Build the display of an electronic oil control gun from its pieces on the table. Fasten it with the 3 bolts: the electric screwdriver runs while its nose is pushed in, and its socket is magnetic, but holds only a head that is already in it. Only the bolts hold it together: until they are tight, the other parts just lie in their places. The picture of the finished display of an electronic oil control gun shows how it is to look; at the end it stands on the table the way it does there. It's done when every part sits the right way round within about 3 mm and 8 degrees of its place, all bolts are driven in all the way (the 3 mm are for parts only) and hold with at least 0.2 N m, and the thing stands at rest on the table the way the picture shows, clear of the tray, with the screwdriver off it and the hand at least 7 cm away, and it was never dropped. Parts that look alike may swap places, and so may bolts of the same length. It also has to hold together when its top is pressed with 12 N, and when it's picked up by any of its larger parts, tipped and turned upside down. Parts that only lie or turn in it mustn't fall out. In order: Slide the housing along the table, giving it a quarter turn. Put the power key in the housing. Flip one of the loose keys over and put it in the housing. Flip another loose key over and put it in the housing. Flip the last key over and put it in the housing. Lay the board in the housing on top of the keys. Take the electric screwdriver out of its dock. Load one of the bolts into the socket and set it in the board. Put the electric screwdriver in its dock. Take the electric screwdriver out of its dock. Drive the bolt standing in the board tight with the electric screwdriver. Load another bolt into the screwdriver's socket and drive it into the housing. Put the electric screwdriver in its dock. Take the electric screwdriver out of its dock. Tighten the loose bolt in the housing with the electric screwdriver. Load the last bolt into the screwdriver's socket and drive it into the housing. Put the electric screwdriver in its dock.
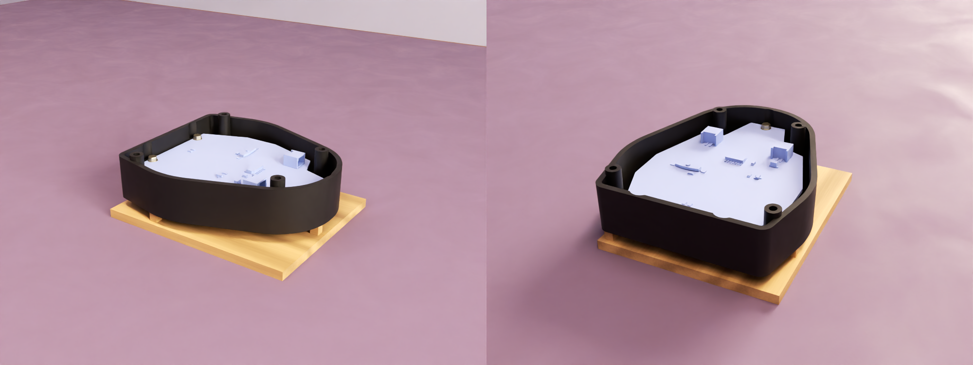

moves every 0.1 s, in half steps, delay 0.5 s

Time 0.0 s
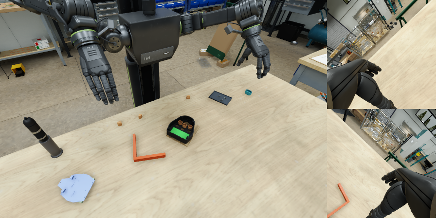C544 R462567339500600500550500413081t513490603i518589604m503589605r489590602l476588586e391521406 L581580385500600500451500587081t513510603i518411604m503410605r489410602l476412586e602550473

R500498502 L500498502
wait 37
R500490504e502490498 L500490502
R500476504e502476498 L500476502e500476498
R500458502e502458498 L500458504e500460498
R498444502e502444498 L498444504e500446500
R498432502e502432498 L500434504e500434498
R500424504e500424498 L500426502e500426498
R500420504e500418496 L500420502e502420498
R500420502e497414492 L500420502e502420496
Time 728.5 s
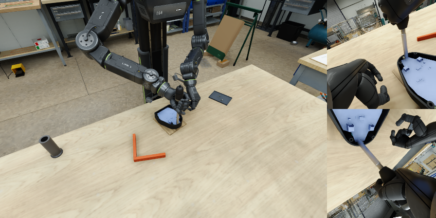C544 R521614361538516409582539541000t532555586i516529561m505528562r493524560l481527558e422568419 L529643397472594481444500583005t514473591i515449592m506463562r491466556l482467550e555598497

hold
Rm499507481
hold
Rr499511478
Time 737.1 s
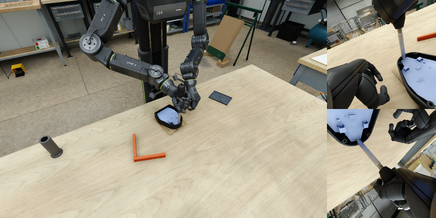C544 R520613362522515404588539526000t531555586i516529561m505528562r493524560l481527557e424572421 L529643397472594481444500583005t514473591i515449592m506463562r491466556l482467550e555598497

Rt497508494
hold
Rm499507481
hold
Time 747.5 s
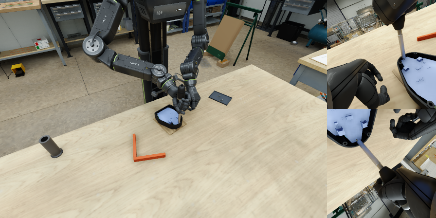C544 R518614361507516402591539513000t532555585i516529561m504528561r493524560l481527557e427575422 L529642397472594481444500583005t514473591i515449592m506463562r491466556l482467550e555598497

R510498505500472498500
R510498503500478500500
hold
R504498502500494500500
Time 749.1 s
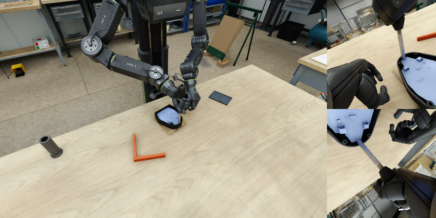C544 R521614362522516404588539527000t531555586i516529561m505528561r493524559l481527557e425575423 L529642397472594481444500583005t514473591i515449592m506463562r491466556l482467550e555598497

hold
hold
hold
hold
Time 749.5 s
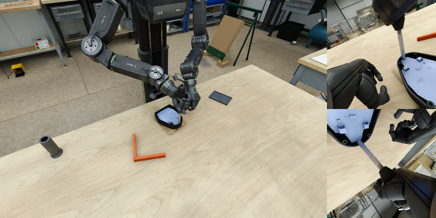C544 R521614362522516404588539526000t531555586i516529561m505528561r493524559l481527557e425575423 L529643397472594481444500583005t514473591i515449592m506463562r491466556l482467550e555598497

hold
hold
hold
hold
hold
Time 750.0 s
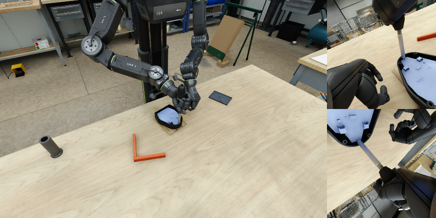C544 R521614362522516404588539526000t532555586i516529561m505528561r493524559l481527557e425575423 L529643397472594481444500583005t514473591i515449592m506463562r491466556l482467550e555598497

hold
hold
hold
hold
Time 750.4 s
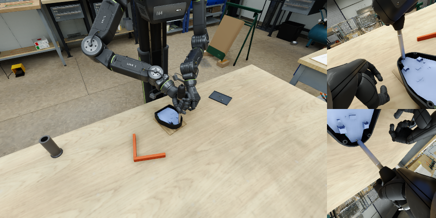C544 R521614362522516404588539526000t532555586i516529561m505528561r493524559l481527557e425575423 L529643397472594481444500583005t514473591i515449592m506463562r491466556l482467550e555598497

hold
Rt497508495
hold
hold
hold
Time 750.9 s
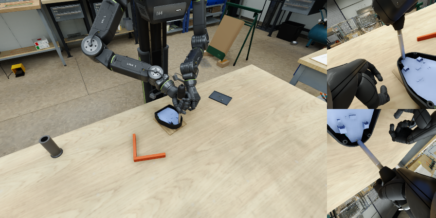C544 R521614362522516404588539526000t532555586i516529561m505528561r493524559l481527557e425575423 L529643397472594481444500583005t514473591i515449592m506463562r491466556l482467550e555598497

Rm499507481
hold
hold
hold
Rm500507481
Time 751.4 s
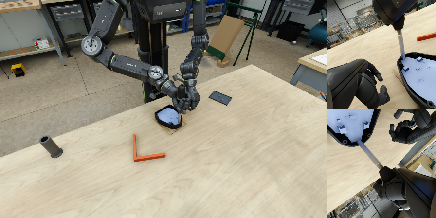C544 R521614362522516404588539526000t532555586i516529561m505528561r493524559l481527557e425575423 L529643397472594481444500583005t514473591i515449592m506463562r491466556l482467550e555598497

hold
hold
Rt496508495
hold
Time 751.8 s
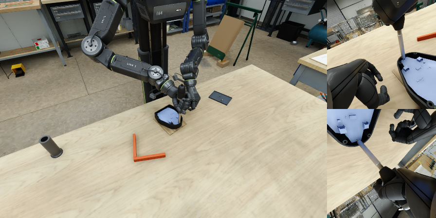C544 R520614362522516404588539526000t532555586i516529561m504528561r493524559l481527557e425575423 L529643397472594481444500583005t514473591i515449592m506463562r491466556l482467550e555598497

Ri500510484
Rm501507481
hold
Ri501510484
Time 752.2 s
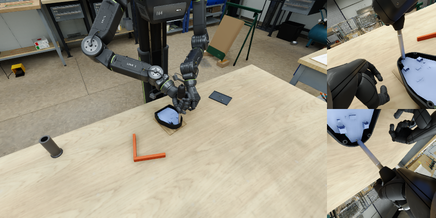C544 R521614362522516404588539526000t532555586i516529561m504528561r493524559l481527557e425575423 L529643397472594481444500583005t514473591i515449592m506463562r491466556l482467550e555598497

hold
hold
hold
hold
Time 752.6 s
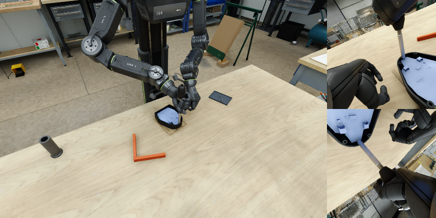C544 R521614362522516404588539526000t531555586i516529561m505528562r493524559l481527557e425575423 L529643397472594481444500583005t514473591i515449592m506463562r491466556l482467550e555598497

hold
Rm500507481
hold
Rt497507496
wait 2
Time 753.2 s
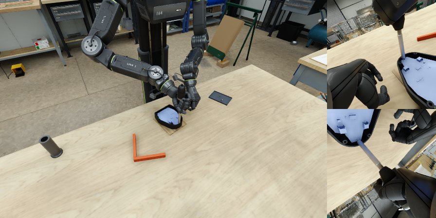C544 R521614362522516404588539526000t531555586i516529561m505528561r493524559l481527557e425575423 L529643397472594481444500583005t514473591i515449592m506463562r491466556l482467550e555598497

hold
hold
hold
hold
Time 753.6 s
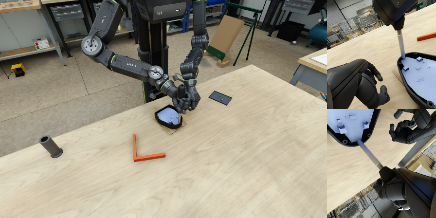C544 R521614362522516404588539526000t531555586i516529561m505528561r493524559l481527557e425575423 L529643397472594481444500583005t514473591i515449592m506463562r491466556l482467550e555598497

Rt498507495
hold
hold
Ri502510484
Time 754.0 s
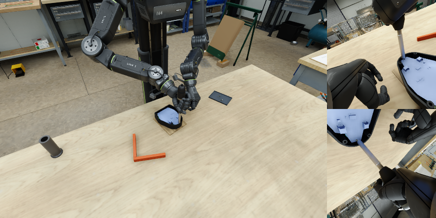C544 R521614362522516404588539526000t531555586i516529561m505528561r493524559l481527557e425575423 L529643397472594481444500583005t514473591i515449592m506463562r491466556l482467550e555598497

hold
hold
Ri501510484
hold
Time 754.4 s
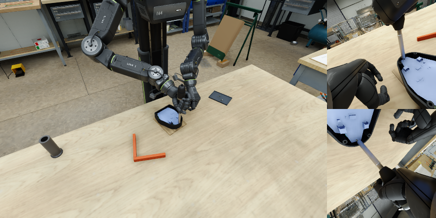C544 R521614362522516404588539526000t532555585i516529561m505528561r493524559l481527557e425575423 L529643397472594481444500583005t514473591i515449592m506463562r491466556l482467550e555598497

hold
hold
hold
hold
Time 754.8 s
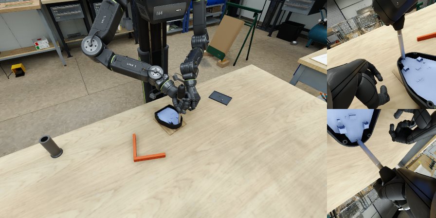C544 R521614362522516404588539526000t532555585i517529561m505528561r493524559l481527557e425575423 L529643397472594481444500583005t514473591i515449592m506463562r491466556l482467550e555598497

hold
R500496502
hold
R500498502t496507496
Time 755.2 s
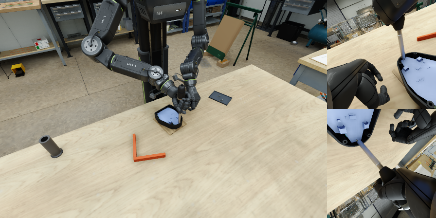C544 R521614362522516404588539526000t532555585i517529561m505528561r493524559l481527557e425575423 L529643397472594481444500583005t514473591i515449592m506463562r491466556l482467550e555598497

R500498502
hold
R500498502
hold
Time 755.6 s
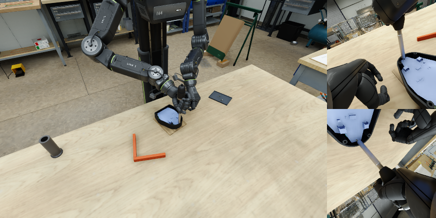C544 R520613362522516404588539526000t532555585i517529561m505528561r493524559l481527557e425575423 L529643397472594481444500583005t514473591i515449592m506463562r491466556l482467550e555598497

R498498502
hold
Ri500510484
R500498502t497507496
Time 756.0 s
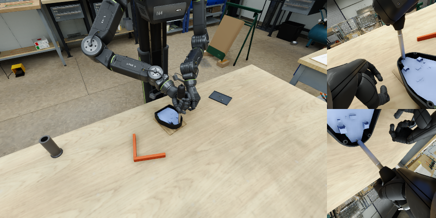C544 R520613362522516404588539526000t531555585i517529561m505528561r493524559l481527557e425575423 L529642397472594481444500583005t514473591i515449592m506463562r491466556l482467550e555598497

hold
R500498502i501510484
hold
hold
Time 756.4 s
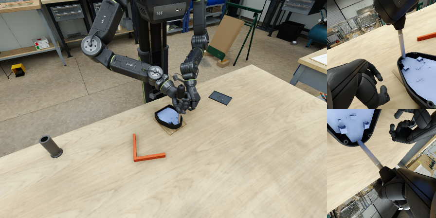C544 R520614361522516404588539526000t531555585i516529561m505528561r493524559l481527557e424575423 L529643397472594481444500583005t514473591i515449592m506463562r491466556l482467550e555598497

R500498502
hold
hold
hold
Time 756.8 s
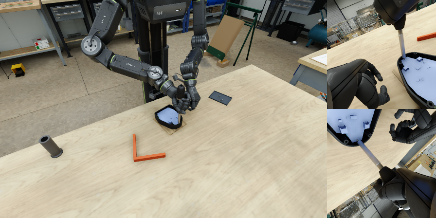C544 R520614361522516404588539526000t531555585i516529561m505528561r493524559l481527557e424575423 L529643397472594481444500583005t514473591i515449592m506463562r491466556l482467550e555598497

hold
hold
Re503510510
hold
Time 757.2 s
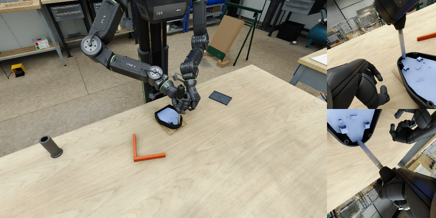C544 R520614361522516404588539526000t531555585i516529561m505528561r493524559l481527557e424575423 L529643397472594481444500583005t514473591i515449592m506463562r491466556l482467550e555598497

hold
hold
hold
hold
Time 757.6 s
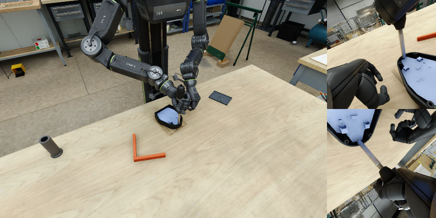C544 R520614361522516404588539526000t531555585i516529561m505528561r493524559l481527557e424575423 L529643397472594481444500583005t514473591i515449592m506463562r491466556l482467550e555598497

hold
hold
hold
hold
hold
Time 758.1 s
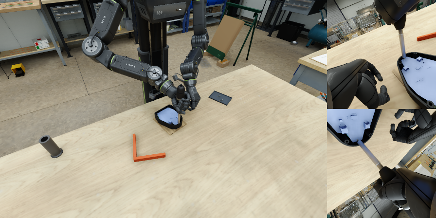C544 R520613361522516404588539526000t531555585i516529561m505528561r493524559l481527557e424576424 L529643397472594481444500583005t514473591i515449592m506463562r491466556l482467550e555598497

hold
hold
Rm499507481
hold
hold
Rm500507481
Rl501506480
hold
hold
Ri502510484
hold
hold
Ri501510484
Rm501507481
hold
hold
hold
Rt498507496
hold
hold
Rm500507481
hold
hold
hold
hold
Rt497507496
hold
hold
Rt496508496
hold
hold
hold
hold
Rl500506480
Ri500510484
hold
Rt497508494
Rm500507481
hold
hold
hold
Ri501510484
hold
Rt497507496
hold
hold
Rl501506480
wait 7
Rt497507496
hold
Ri502510483
hold
hold
hold
hold
Ri501510484
R498498502500510500500
R494498500500522500500
R492498499500532500500
R488498501500536500500
R488498503500538500500
R488498503498540500500
R488498503498536500500
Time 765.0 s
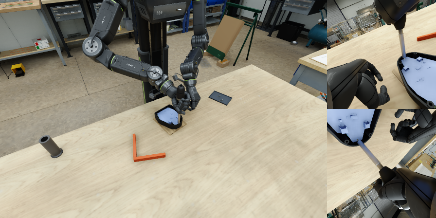C544 R519614361517516403590539522000t532555585i517528561m505528561r493524559l481527557e425578425 L529643397472594481444500583005t514473591i515449592m506463562r491466556l482467550e555598497

R490498505500530500500
R496498504500514500500
R502498502500498500500
R508498501500478500500
